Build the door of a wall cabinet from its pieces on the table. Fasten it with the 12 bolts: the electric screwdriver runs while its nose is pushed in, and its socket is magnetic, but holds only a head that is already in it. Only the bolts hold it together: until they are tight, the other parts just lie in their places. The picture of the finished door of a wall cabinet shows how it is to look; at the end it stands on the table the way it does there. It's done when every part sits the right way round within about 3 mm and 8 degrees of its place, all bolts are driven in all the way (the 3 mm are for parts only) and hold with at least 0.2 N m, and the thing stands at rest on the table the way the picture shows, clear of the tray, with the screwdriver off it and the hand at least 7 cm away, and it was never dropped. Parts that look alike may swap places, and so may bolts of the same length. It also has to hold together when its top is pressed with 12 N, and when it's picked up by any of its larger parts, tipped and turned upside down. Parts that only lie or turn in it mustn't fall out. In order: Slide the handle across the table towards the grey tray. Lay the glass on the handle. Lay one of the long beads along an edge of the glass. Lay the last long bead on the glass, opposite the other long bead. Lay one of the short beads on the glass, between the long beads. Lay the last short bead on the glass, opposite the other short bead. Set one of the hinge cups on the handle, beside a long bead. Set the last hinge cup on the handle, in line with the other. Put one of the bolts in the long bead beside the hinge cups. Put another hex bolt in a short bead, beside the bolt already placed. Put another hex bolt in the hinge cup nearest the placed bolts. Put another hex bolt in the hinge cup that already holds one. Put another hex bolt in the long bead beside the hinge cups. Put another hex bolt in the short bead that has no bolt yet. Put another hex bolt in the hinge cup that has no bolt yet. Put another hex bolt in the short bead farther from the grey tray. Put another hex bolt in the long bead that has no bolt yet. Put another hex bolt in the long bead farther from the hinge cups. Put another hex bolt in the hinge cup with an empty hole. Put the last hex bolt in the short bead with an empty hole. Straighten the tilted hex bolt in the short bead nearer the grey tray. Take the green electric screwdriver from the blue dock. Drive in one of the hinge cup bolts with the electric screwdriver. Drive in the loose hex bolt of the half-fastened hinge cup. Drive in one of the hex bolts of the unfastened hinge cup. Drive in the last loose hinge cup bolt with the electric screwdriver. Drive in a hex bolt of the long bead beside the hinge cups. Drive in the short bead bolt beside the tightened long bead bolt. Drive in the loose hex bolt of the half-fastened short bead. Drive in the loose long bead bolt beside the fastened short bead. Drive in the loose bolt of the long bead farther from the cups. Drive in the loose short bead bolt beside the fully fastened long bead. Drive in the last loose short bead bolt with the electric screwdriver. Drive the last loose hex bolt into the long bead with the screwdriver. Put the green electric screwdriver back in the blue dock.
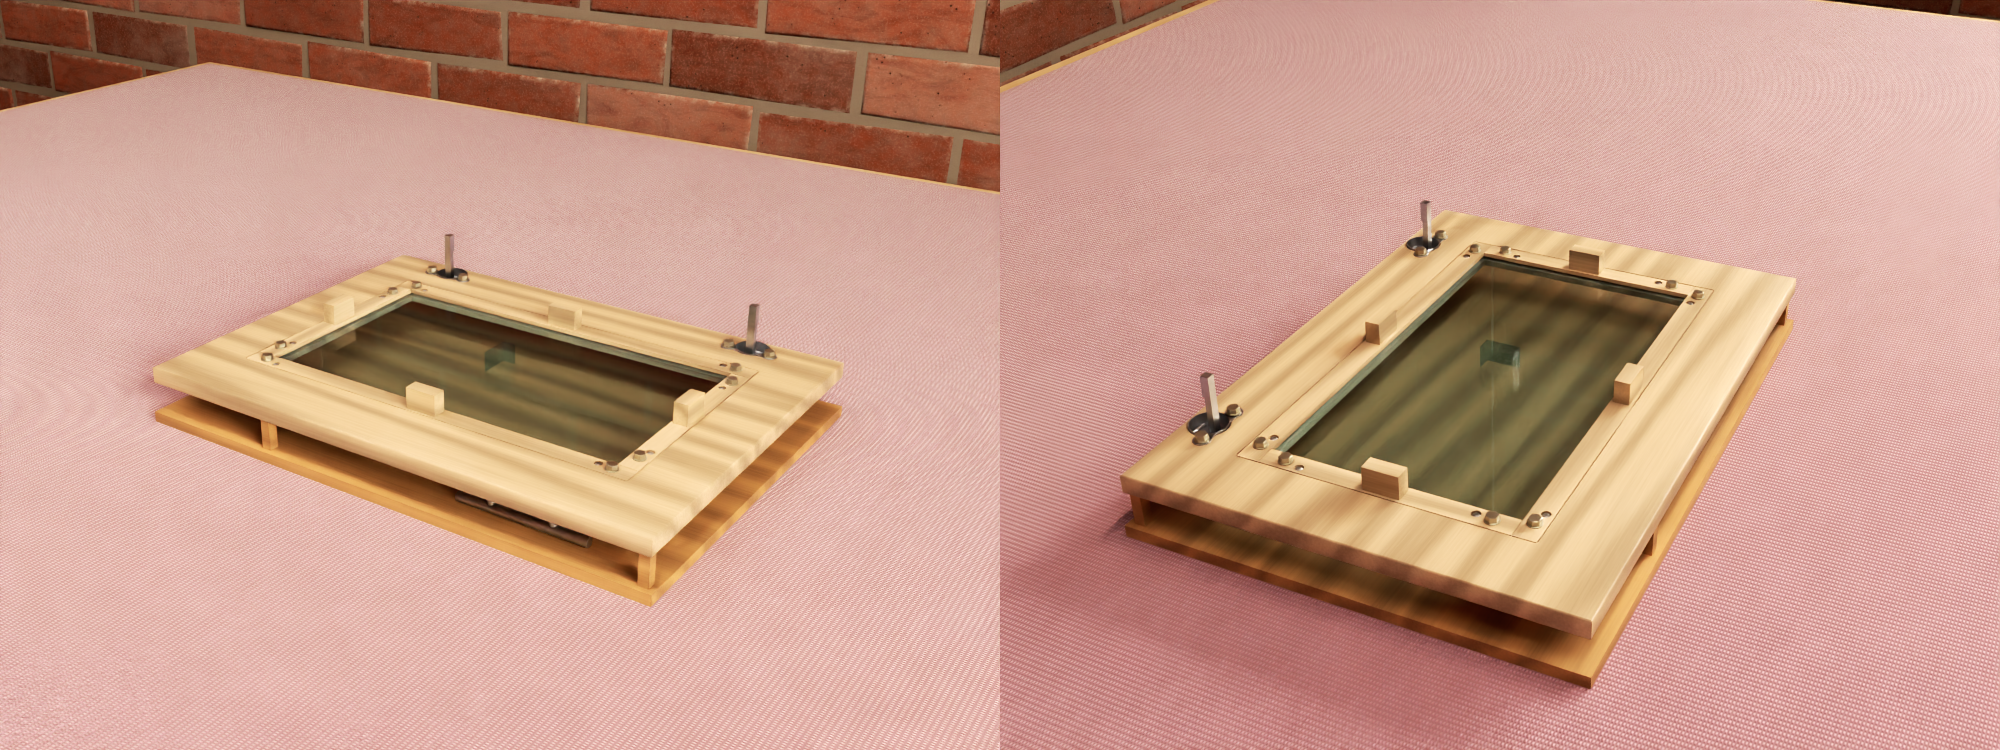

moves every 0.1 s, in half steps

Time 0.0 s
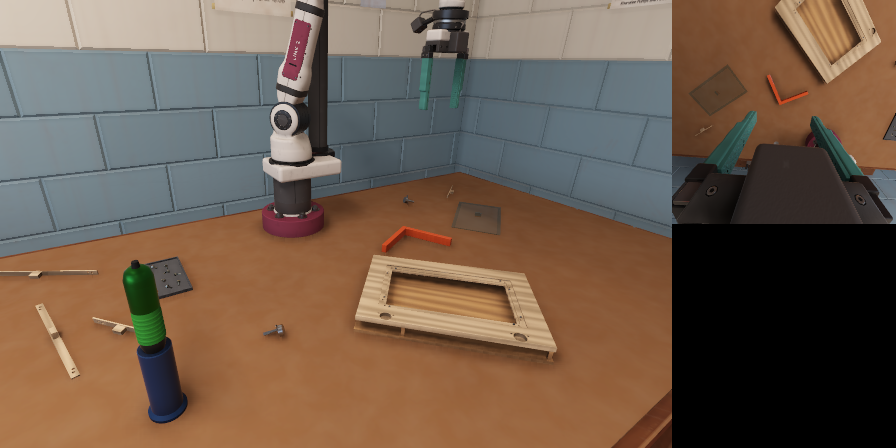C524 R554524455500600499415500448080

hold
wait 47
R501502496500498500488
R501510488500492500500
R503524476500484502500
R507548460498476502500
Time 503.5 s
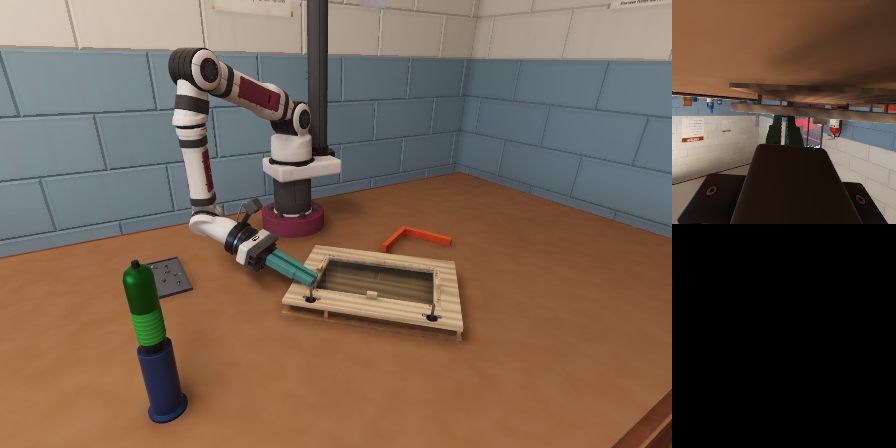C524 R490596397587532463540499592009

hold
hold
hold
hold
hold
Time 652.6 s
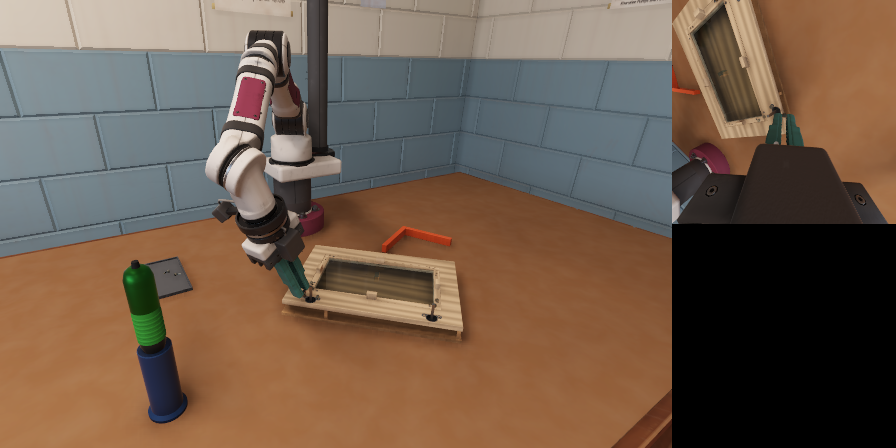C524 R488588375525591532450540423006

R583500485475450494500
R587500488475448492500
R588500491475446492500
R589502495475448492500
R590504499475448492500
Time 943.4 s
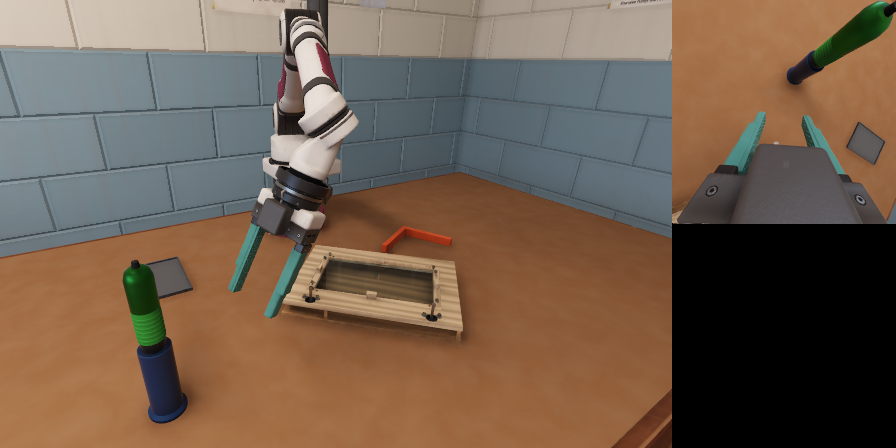C524 R470574349458589481420474555054

R460488469475548521500
R462488469471548522500
R463490471467546521500
R463492471465544519500
R459496471463542519500
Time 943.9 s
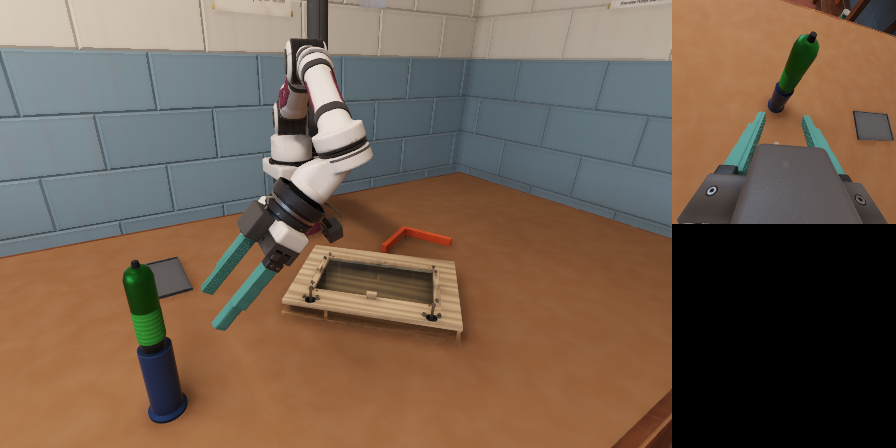C524 R460571342435574482456483588054

R452500469461540518500
R441510469468532515500
R431520470479520510500
R434524475490508506500
R449522483
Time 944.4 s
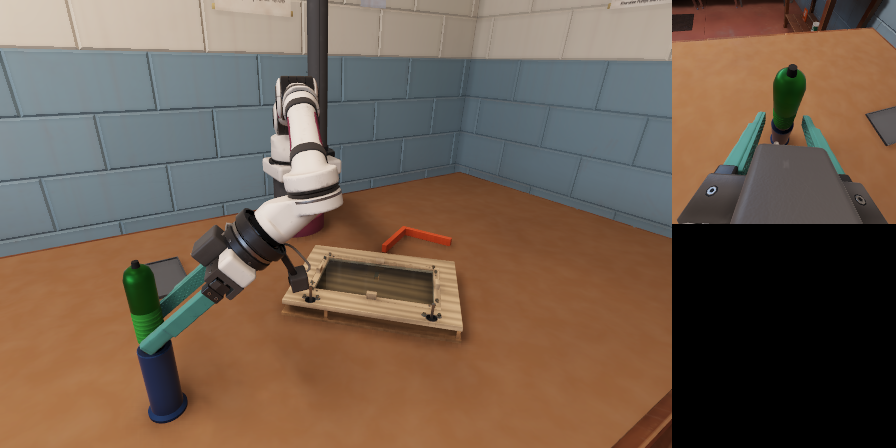C524 R445574335425564484478499597054

R468514489498498500500
R481510494
R491506496
hold
hold
hold
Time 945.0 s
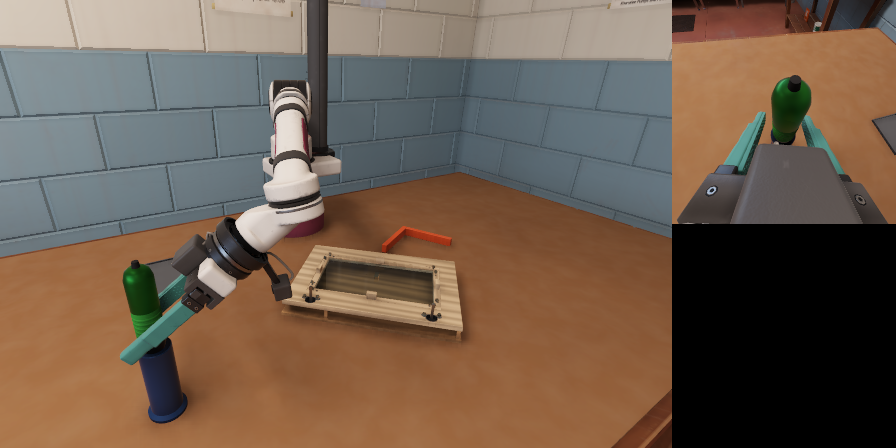C524 R440577334425564482477500597054

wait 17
R500500500500500500460
R500500500500500500460
R500500500500500500460
R500500500500500500460
R500500498500500500468
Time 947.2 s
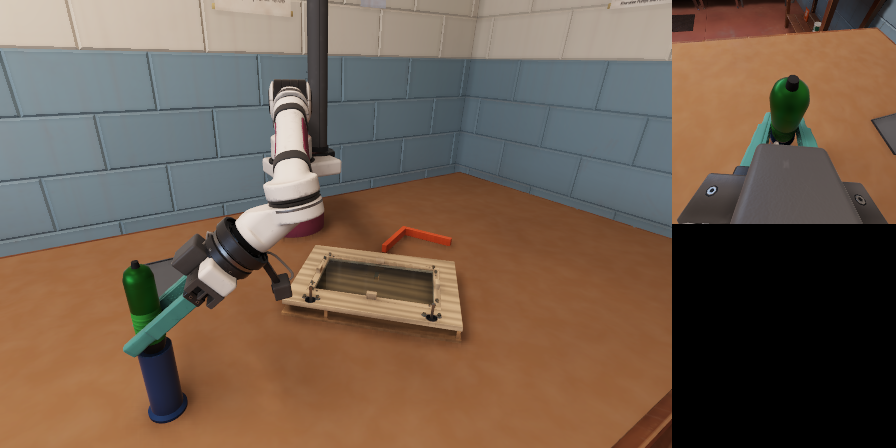C524 R440577334425564483477499597032

hold
hold
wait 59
R500498498
R500486498
R500468500
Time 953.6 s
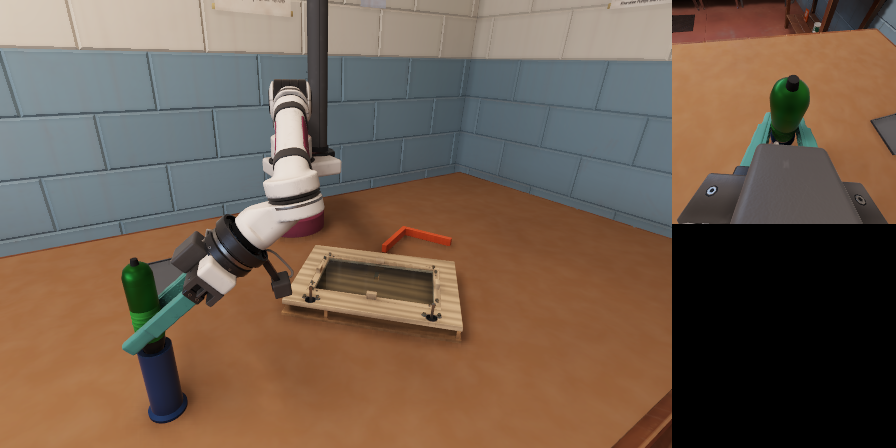C524 R440576334425564483477499597032

R502444500
R502426500
R502410498
R502400498500498502500
R518412502504492509500
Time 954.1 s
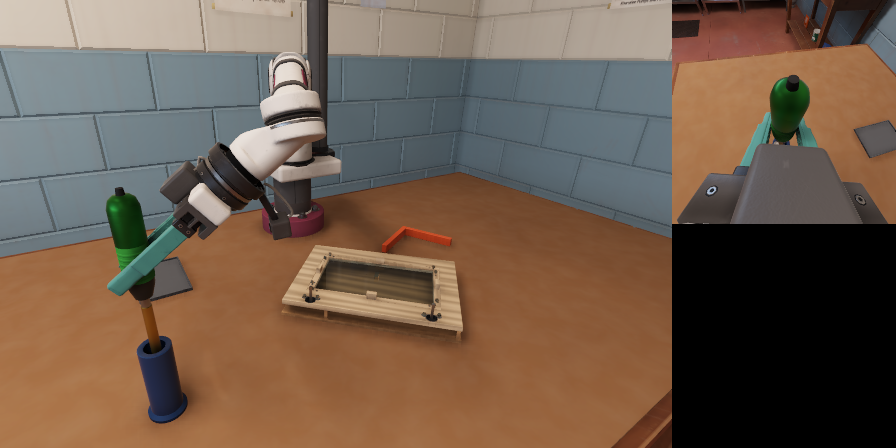C524 R441553334425564482475499597032

R537434508509484516500
R560464515510474521500
R573486522511464523500
R583498524509460523500
R585504525508458520500
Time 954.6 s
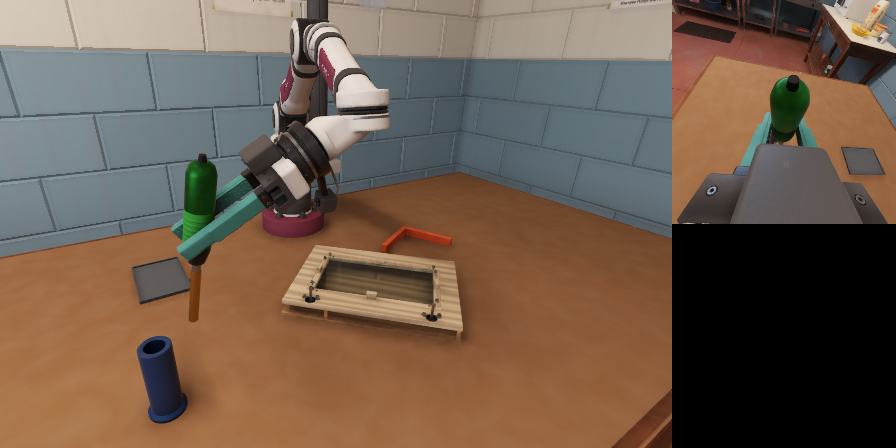C524 R459547338422550463450484585032

R587504525507456516500
R589504526505456513500
R591506526504454509500
R591510526503454505500
R590512528504452501500
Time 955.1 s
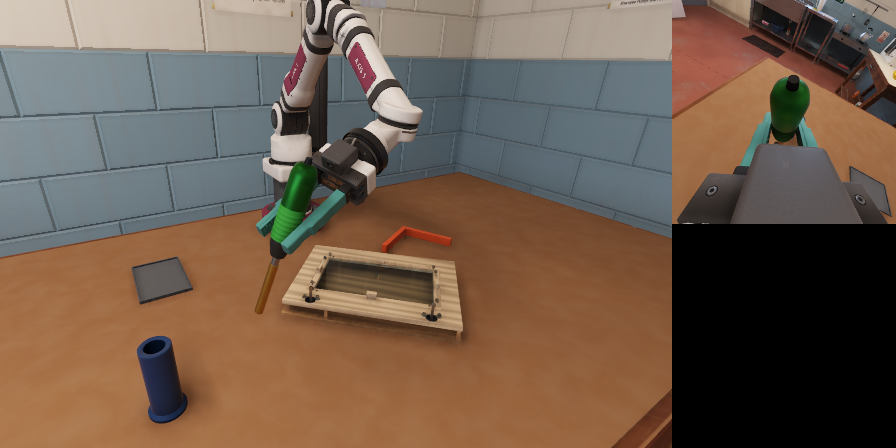C524 R483549345439545434421475556032

R592514530504452499500
R593514535503454495500
R595514535504454491500
R595514535507456487500
R595514535507458487500
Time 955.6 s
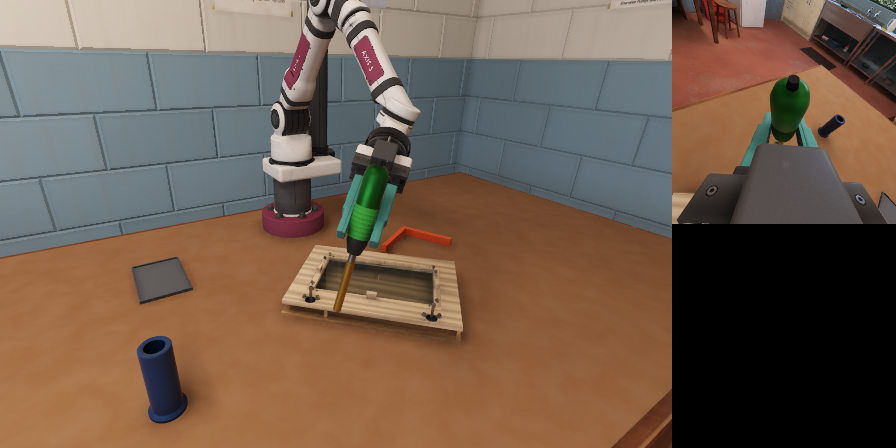C524 R508553354475550417404480517032

R594516537507458485500
R594520537510460484500
R592522537514462485500
R592522539513464487500
R584522537513468487500
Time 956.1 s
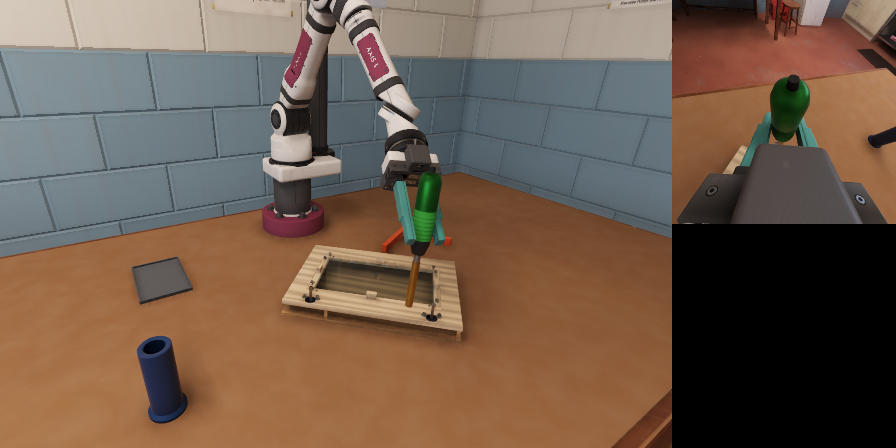C524 R533559364510559420402492482032

R576522535515470489500
R558520525512478492500
R542516515508486493500
R523514507505492497500
R508512500502496498500
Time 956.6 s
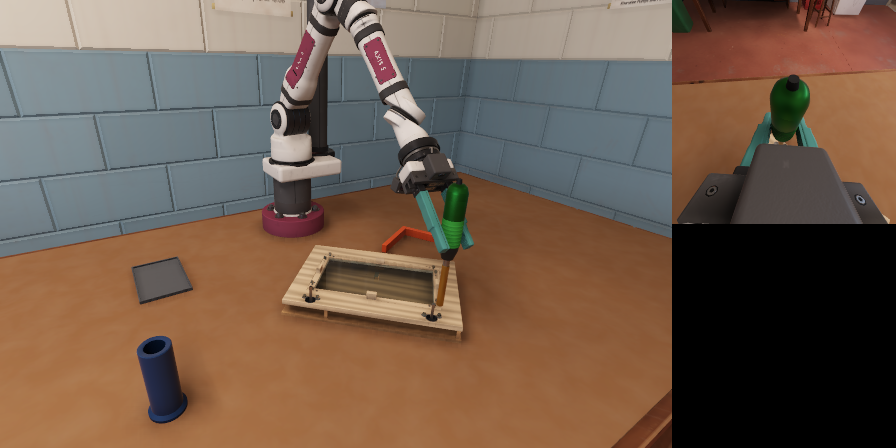C524 R544564369525564428406499467032

R502508498
hold
hold
hold
hold
hold
hold
R500498500
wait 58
R500500500
R500506500
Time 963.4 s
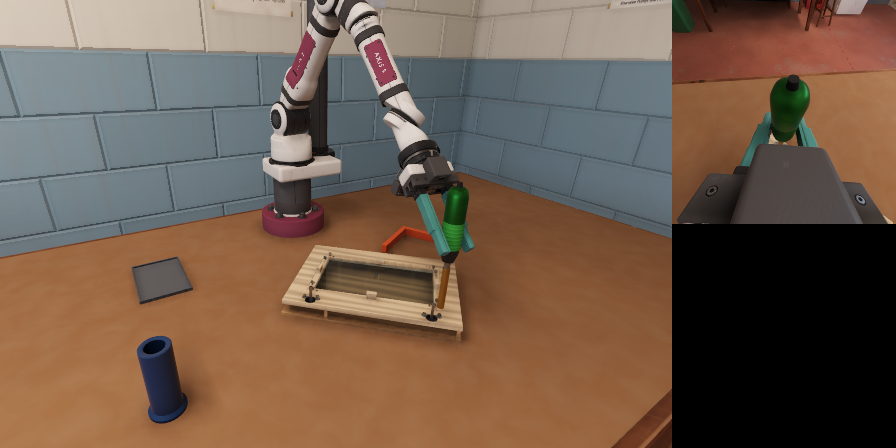C524 R545565369525564428406500467032

R500510498
R500510500
R500508500
R500506500
R498504498
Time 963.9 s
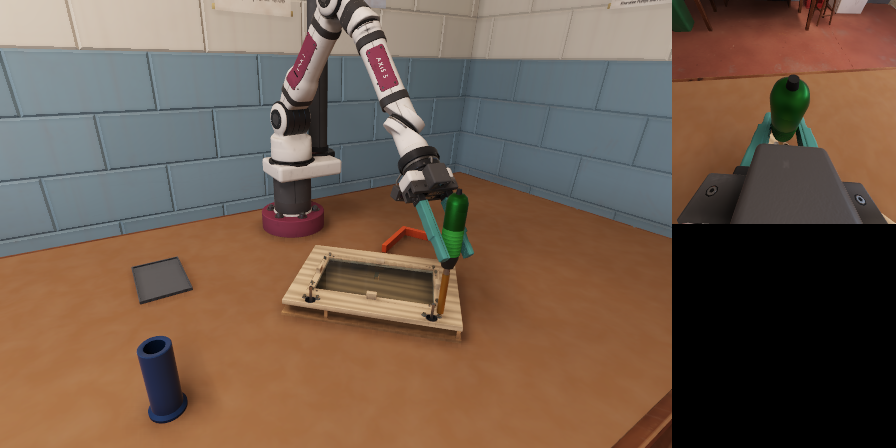C524 R545568369525564428406500467032

R498504500
R500504500
hold
R502504500
hold
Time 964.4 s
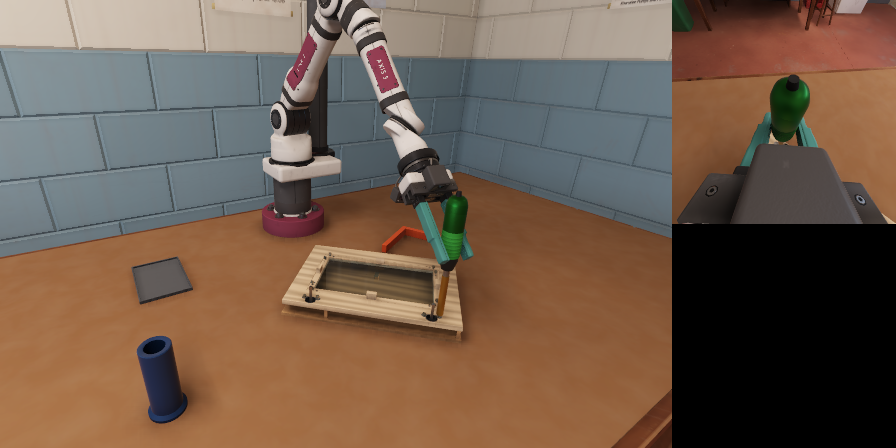C524 R545568369525564428406499467032

R502506500
hold
R500506500
hold
hold
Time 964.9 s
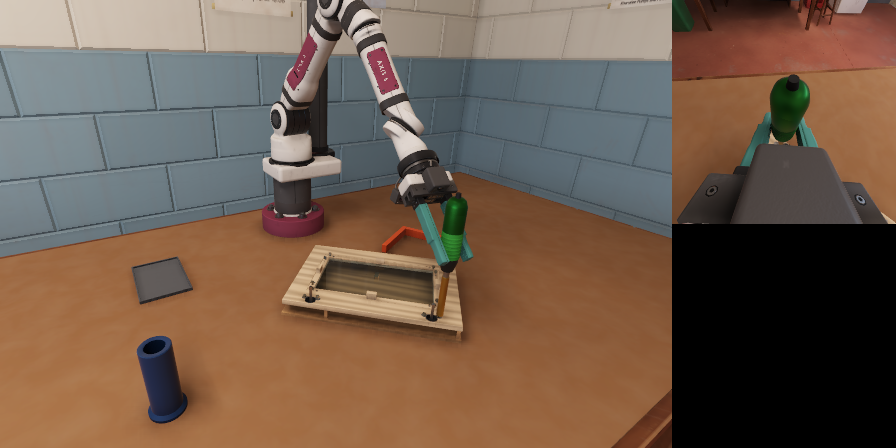C524 R545569369525564428406500467032

R500502500
R500500500
R500500500
R500500500
hold
R500500498
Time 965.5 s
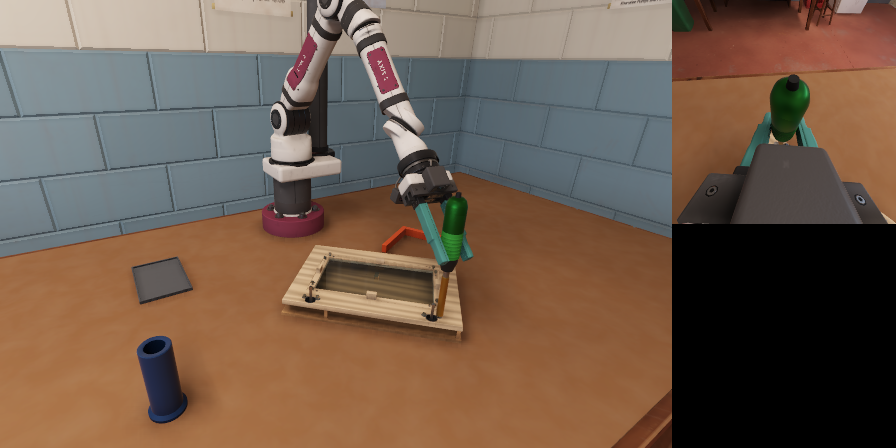C524 R545569369525564428406500467032

R500502498
R500504500
R500506500
R500506498
R500506498
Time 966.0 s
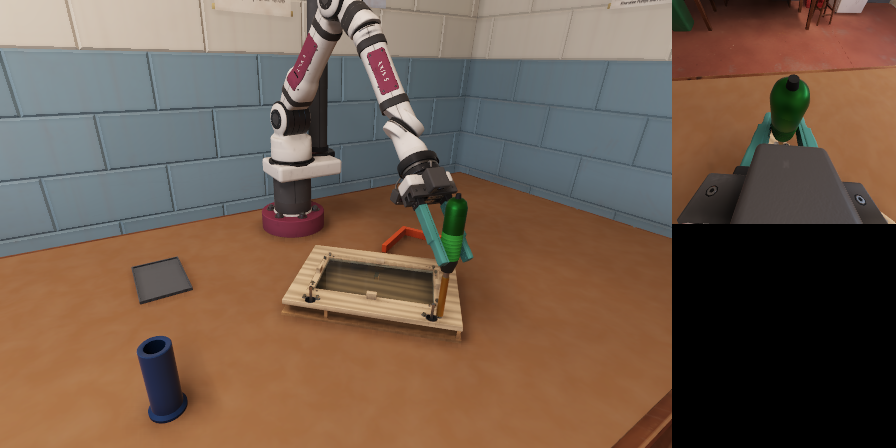C524 R545569369525565428406500467032

hold
R500506498
hold
hold
hold
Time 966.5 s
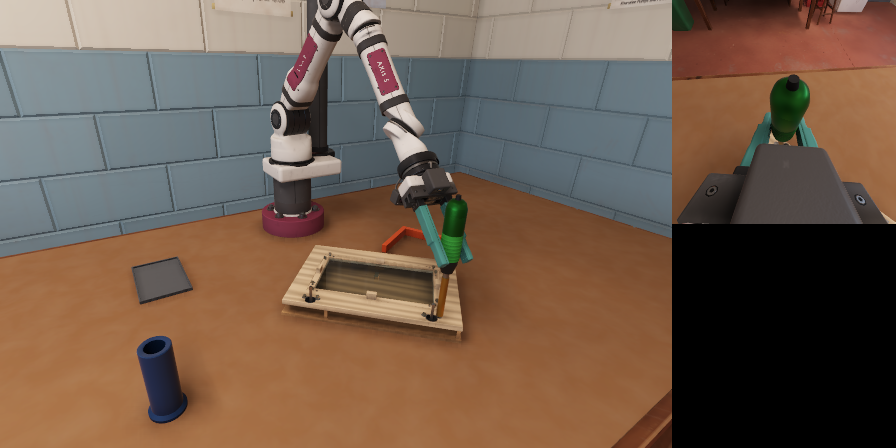C524 R545570369525565428406500467032

hold
hold
hold
hold
hold
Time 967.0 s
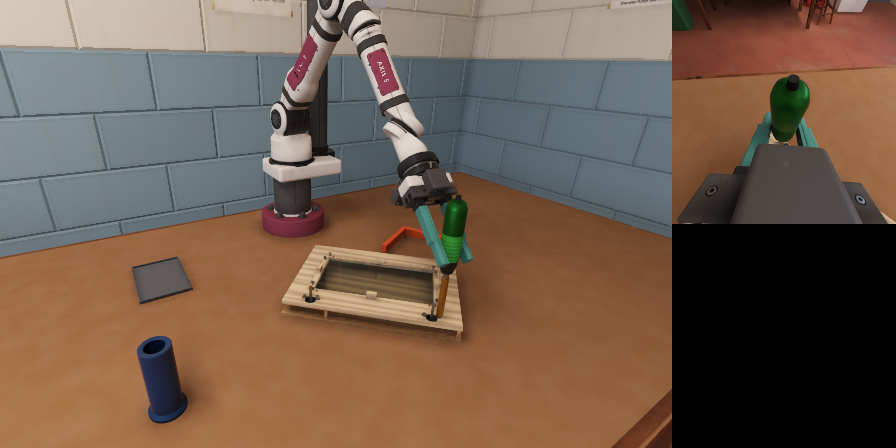C524 R545570369525565428406500467032

hold
hold
hold
hold
hold
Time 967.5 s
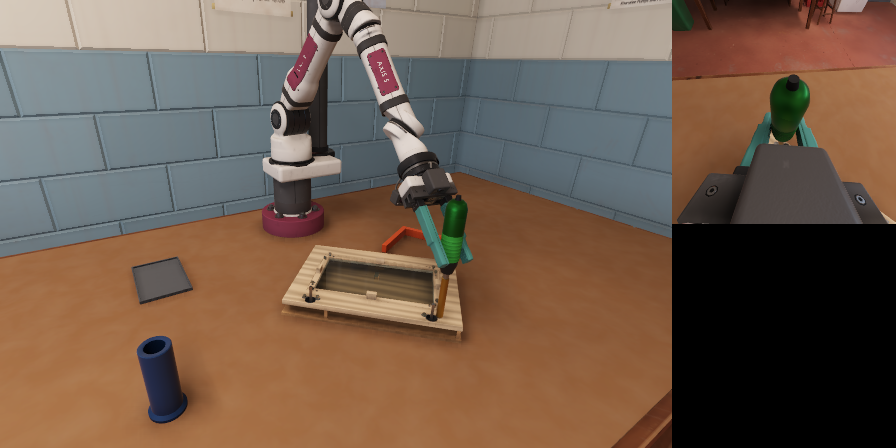C524 R545570369525565428406500467032

hold
R500502500
hold
hold
hold
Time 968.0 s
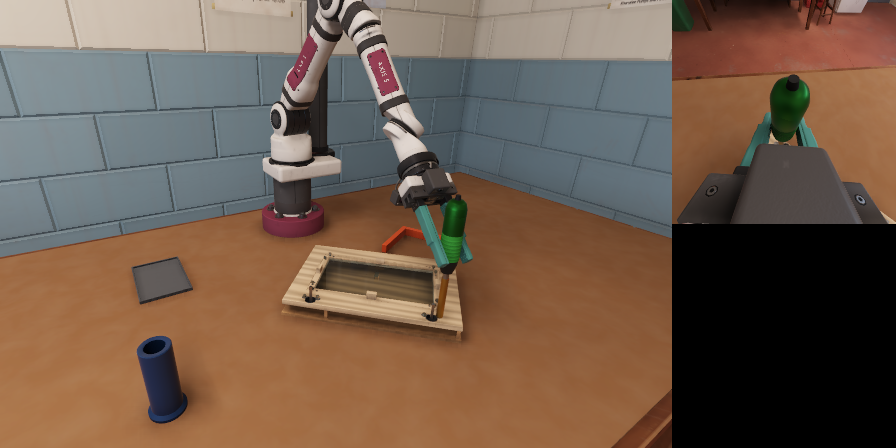C524 R545570369525565428406500467032

hold
hold
hold
hold
hold
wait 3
